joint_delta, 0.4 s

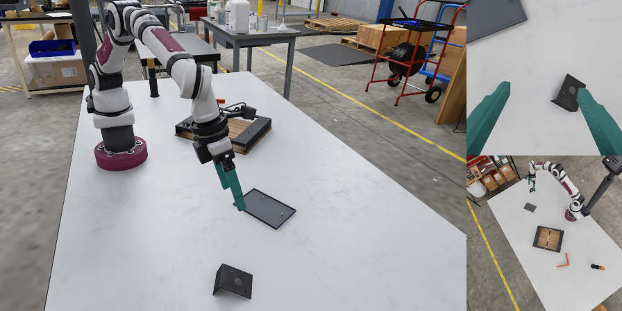R joints 71 47 64 -6 69 81, 226 -513 172, 25 -11 -96, 3 -99 12, 80. Camera 53 -998 575, 29 81 -52, 94 -33 1

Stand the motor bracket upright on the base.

R557602398541495596500
